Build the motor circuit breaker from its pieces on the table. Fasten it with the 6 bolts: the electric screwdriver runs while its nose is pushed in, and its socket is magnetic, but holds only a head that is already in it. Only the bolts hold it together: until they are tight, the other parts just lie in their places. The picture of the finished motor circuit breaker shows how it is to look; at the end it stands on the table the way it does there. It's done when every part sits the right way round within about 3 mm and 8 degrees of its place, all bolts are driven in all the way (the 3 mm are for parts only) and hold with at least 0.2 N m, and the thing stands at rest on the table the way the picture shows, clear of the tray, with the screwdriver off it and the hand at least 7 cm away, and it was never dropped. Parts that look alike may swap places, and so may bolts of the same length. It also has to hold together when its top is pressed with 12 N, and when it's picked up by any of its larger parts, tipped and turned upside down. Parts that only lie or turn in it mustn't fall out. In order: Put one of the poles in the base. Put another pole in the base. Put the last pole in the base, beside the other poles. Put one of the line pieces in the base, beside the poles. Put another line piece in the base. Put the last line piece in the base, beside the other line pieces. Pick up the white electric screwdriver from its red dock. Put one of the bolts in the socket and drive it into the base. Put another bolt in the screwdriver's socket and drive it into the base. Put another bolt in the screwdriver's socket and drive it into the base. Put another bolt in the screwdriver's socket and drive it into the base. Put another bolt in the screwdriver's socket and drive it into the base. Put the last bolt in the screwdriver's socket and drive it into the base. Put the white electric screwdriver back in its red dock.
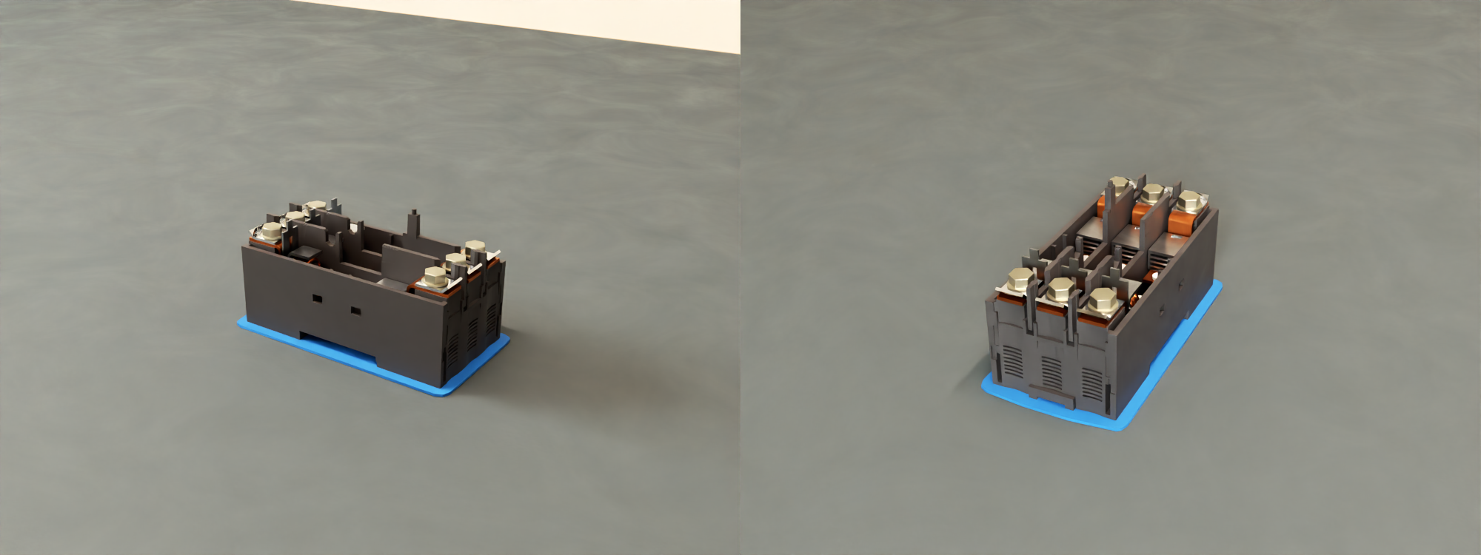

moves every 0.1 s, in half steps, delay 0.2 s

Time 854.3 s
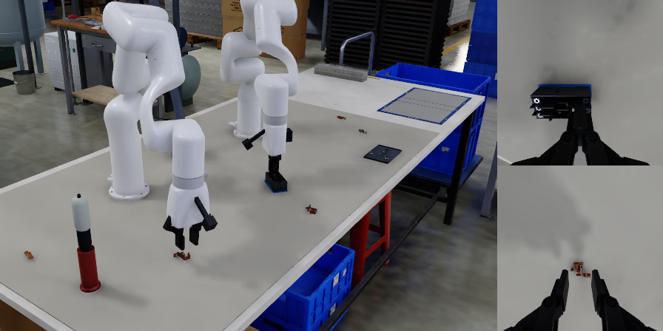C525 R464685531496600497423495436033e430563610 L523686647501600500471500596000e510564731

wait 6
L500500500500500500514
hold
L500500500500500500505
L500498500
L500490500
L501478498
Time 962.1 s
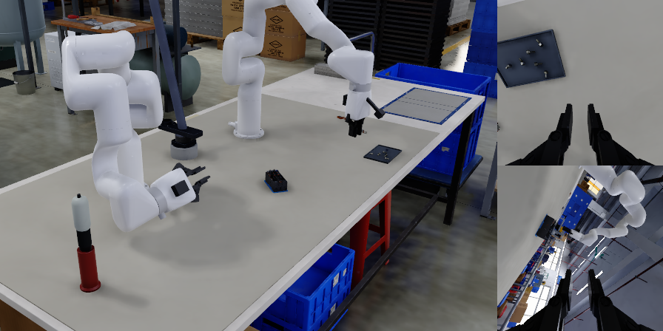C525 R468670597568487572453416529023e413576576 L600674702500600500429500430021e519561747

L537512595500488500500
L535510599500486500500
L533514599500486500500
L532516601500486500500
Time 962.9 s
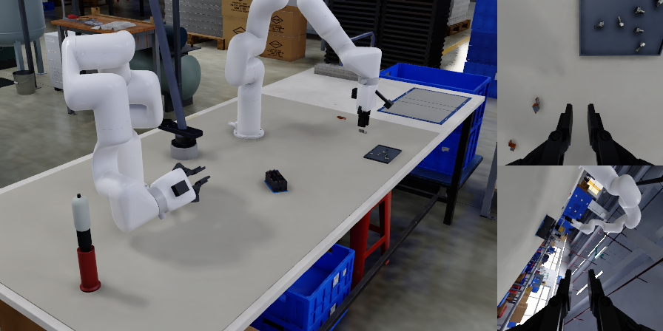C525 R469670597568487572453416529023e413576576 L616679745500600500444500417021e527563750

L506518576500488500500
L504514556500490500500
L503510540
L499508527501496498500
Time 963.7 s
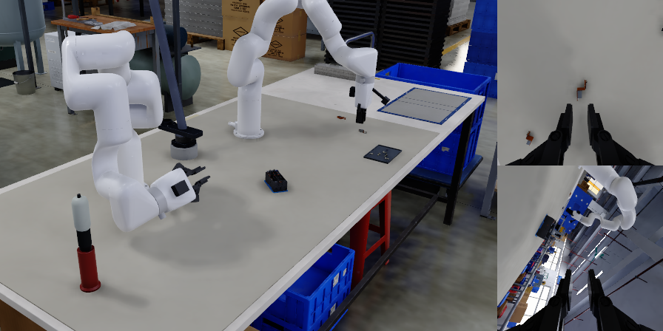C525 R469670597568487572453416529023e413576576 L619685770500600500456500410021e534565750

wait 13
L500504500
L500512500
L498524499
L497532501501500503500
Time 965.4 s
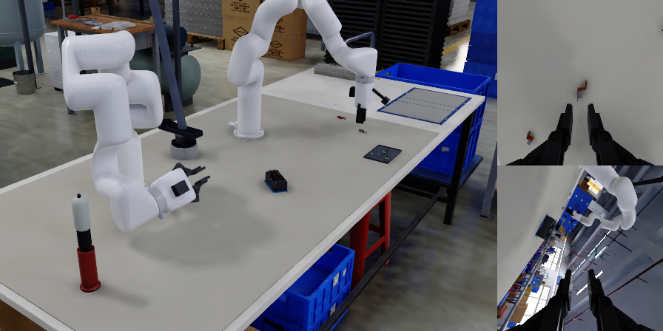C525 R468670597568487572453416529023e413576576 L619685770501600500456500410021e534565750

L499534502
L501532498
L498524499
L499516502
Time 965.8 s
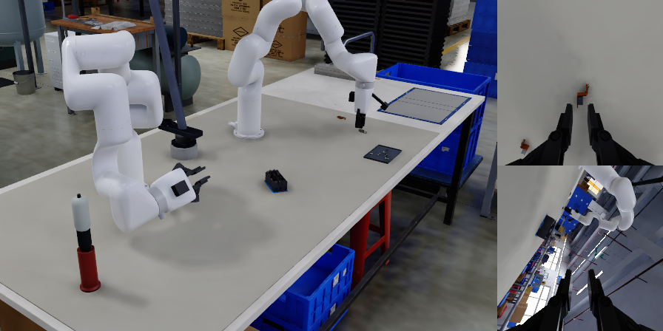C525 R469670597568487572453416529023e413576576 L619692771499600501456500410021e538568749

L501508503
hold
L501500503
L501500503500500500478
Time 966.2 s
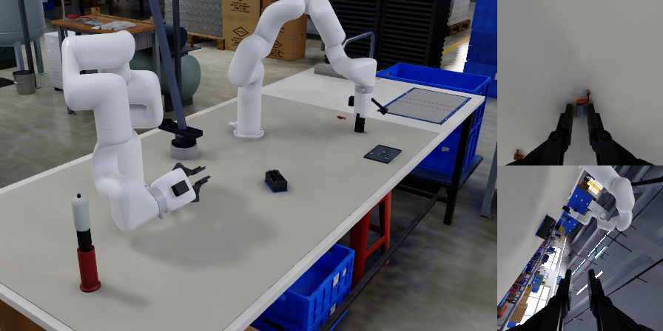C525 R469670597568487572453416529023e413576576 L619696770499600500456500410021e541569748

L500500500
hold
hold
hold
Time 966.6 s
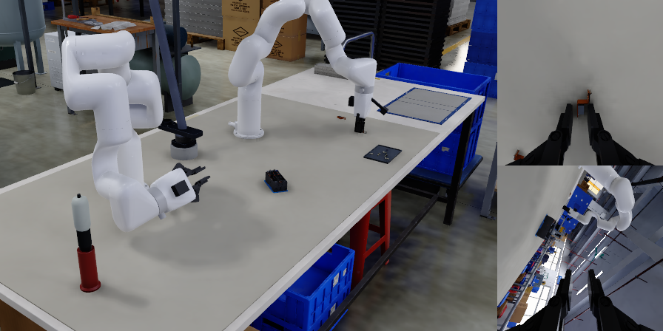C525 R468670597568487572453416529023e413576576 L619696771499600500456500410020e541569748

hold
hold
hold
hold
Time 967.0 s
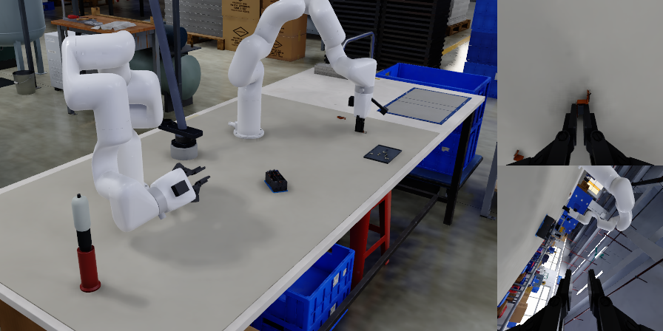C525 R469670597568487572453416529023e413576576 L619696771499600500456500410008e541569748

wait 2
L500498500
L500494500
L500484500
L498474499
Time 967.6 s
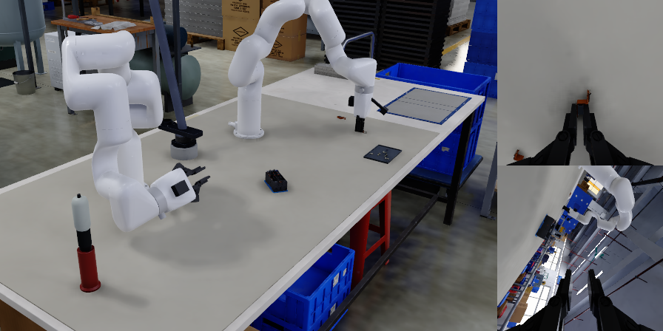C525 R469670597568487572453416529023e413576576 L619695771499600501456500410008e541569748

L500466500
L499464502
L499468502
L501478498
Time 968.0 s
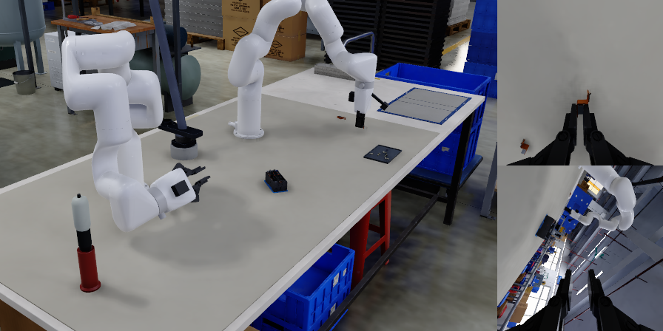C525 R469670597568487572453416529023e413576576 L619690771500600501456500410008e537567749

L501486498
hold
hold
hold
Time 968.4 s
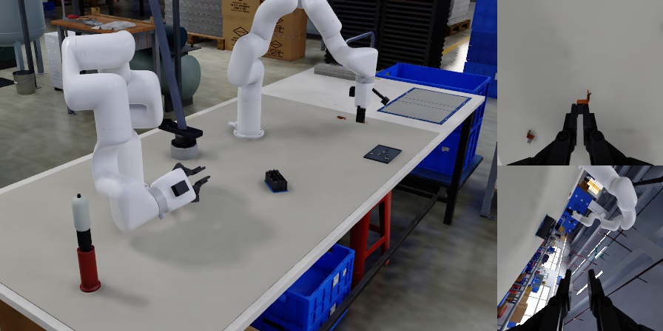C525 R469670597568487572453416529023e413576576 L619685771499600501456500410008e534565750

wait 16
R500500500500500500503
R506498506496498498500 L495498493499502502500
R514496512492494493500 L488494484497502505500
R529492522488490489496 L480490469495502509500
R540492531481486485500 L471486457492504514500
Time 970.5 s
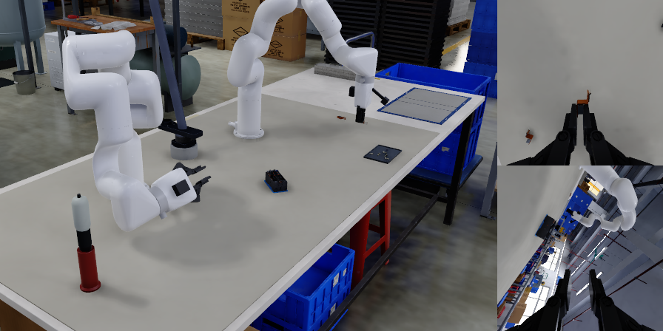C525 R469669598567487573452417530026e413576576 L618685770498600500455499411008e534565750

R553490540473482479500 L456484438490506519500
R565486549467478473500 L447480426488508523500
R573486553463476471500 L442480418488508526500
R577488555462474470500 L441480416487508527500
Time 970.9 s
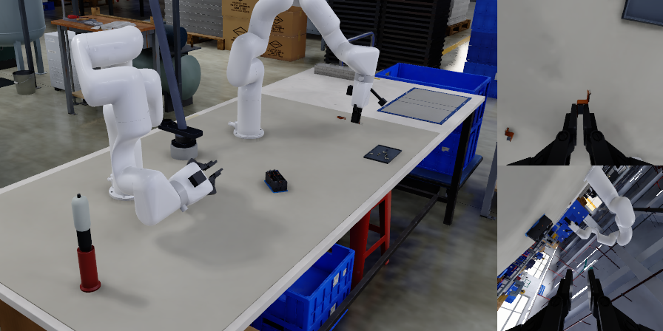C525 R479667605556492582437430535022e418574579 L610682759488599494453489413008e530564751

R578492558460472469500 L438480412485508528500
R578494558458472468500 L437480411484508530500
R577498560458472468500 L438482409484508530500
R575502559460474469500 L438486409487508529500
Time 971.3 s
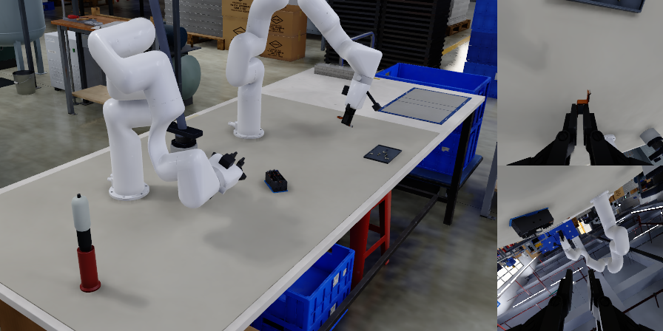C525 R496666617538506592417458537021e425570587 L597677741468594486452471417008e527562751

R577502560460474469500 L437490411485508528500
R581500560458474468500 L436492408485510528500
R580504557458474468500 L438496409485508528500
R577510555460474469500 L438498412485508528500
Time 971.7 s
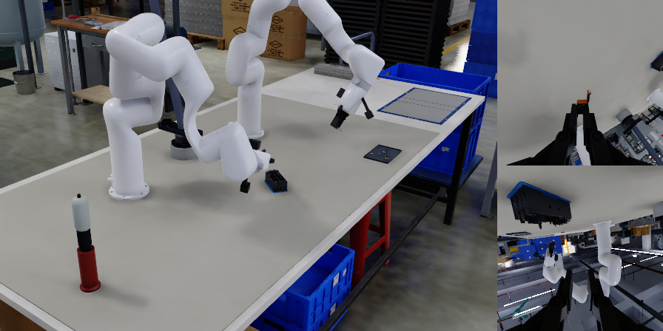C525 R513666630522527594404490525021e432569595 L584674721449583479454453424008e527563748

R580510559460474469500 L438498412485508528500
R580512557460474469500 L438498412485508528500e523520462
R581512555460474469500 L436502408484508530500
R573514551461478472500 L439504410485506528500
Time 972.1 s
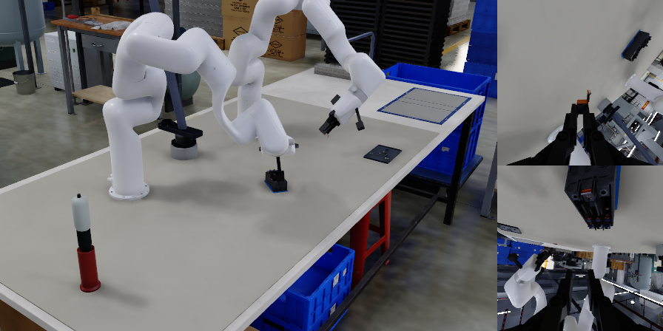C525 R530667643512550586402518503021e439569600 L570674702432569475461437433008e531565743

R563512543466480475500 L439506410487506529500
R548512533474484481500 L447506417487506525500
R535510519481490485500 L455506428488506523500
R519506515487494491500 L461506442490504519500
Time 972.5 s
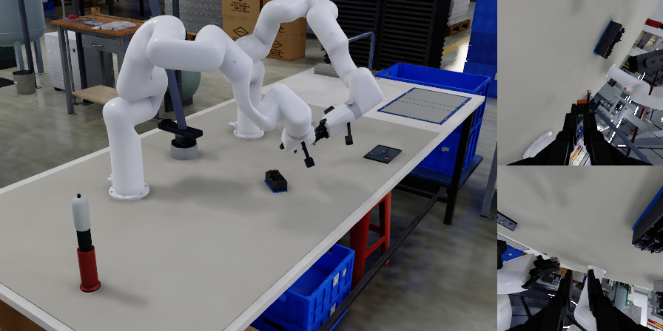C525 R545670653510568573409535480021e447573605 L557674683418551473472424442008e536571734

R508506502 L473506462493502512500
R503504499 L482506474495502509500
L493502487
hold
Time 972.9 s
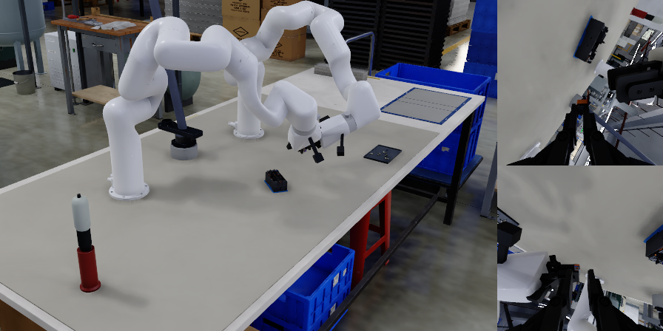C525 R549671656511573568412538473021e450574607 L549675672411538474479417448008e541576728

hold
hold
hold
hold
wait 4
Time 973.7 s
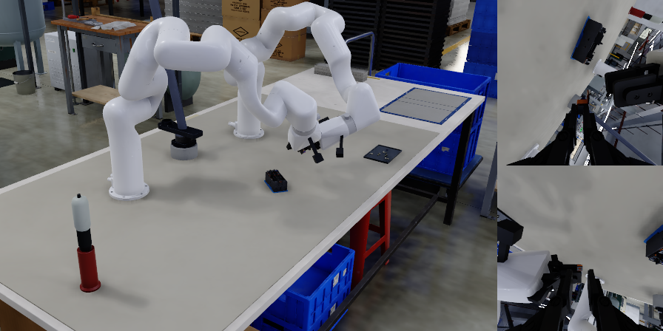C525 R549671656511573568411538473021e450574607 L549676671411537474480417448008e541577727

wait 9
R501502503
R502506505
R501514510500498500500
R502518513502498501500
R504518514502498501500
R505514512
